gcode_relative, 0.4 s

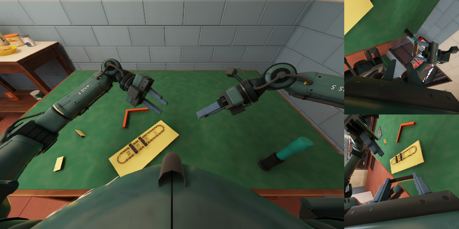R 375 -111 228, 0 75 -66, 58 -53 -61, 58. L 400 37 239, -44 -80 -41, 24 -54 80, 30. Base. Head 0 48. Camera 108 0 520, 67 0 -74, 0 -100 0

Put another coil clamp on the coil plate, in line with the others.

T1 G91 G1 X6.7 Y76.6 Z-2.1 A7.3 B-16.9 C10.7 S48.5
